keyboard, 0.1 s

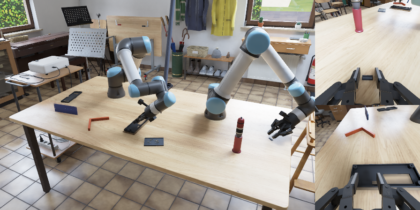R -138 745 1323, -70 64 30, 44 6 90, 43. L 654 778 1194, -79 59 -19, -24 0 97, 34. Camera 819, -1 44 90, 100 2 0

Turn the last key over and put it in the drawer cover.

L> d1 f3 s1 j2
